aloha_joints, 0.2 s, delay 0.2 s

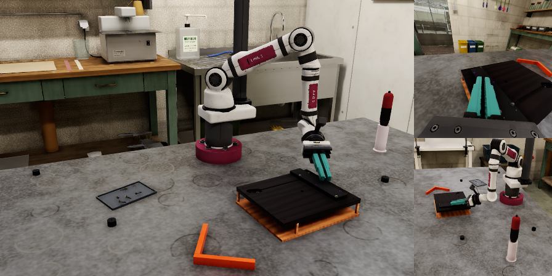R joints -47 57 120 -133 86 -28, 425 134 78, 87 -39 -29, -41 -91 0, 6. Camera 1182 -538 537, -87 36 -34, 38 92 0
[-0.822, 0.998, 2.094, -2.320, 1.497, -0.486, 0.08]

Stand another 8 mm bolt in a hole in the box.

[-0.822, 1.005, 2.091, -2.322, 1.498, -0.482, 0.00]
